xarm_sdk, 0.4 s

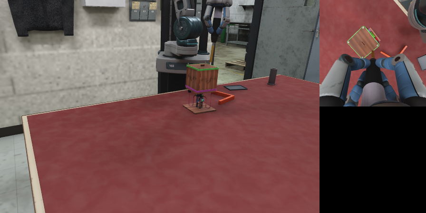R 393 176 1106, 9 -6 -99, -56 82 -10, 25, tips 0 -20 156, 22 0 157, 0 24 157, -22 0 157. Base. Camera 1516 47 1169, -93 -9 -36, -10 99 2
arm.set_servo_cartesian([393.0, 176.1, 1106.2, -174.1, 2.2, -145.5])
arm.set_gripper_position(134)
arm.move_thumb(0.0, -20.5, 156.3)
arm.move_index(22.1, 0.0, 156.6)
arm.move_middle(0.0, 23.9, 157.1)
arm.move_ring(-22.0, 0.0, 156.5)
base.move(0.0, 0.0, 0.0)

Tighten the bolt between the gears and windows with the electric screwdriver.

arm.set_servo_cartesian([386.7, 159.4, 1110.0, -180.0, 0.0, -144.7])
arm.set_gripper_position(56)
arm.move_thumb(0.0, 4.4, 141.7)
arm.move_index(-15.2, 0.0, 131.0)
arm.move_middle(0.0, -16.0, 130.2)
arm.move_ring(15.0, 0.0, 131.6)
base.move(0.2, 0.0, 0.0)
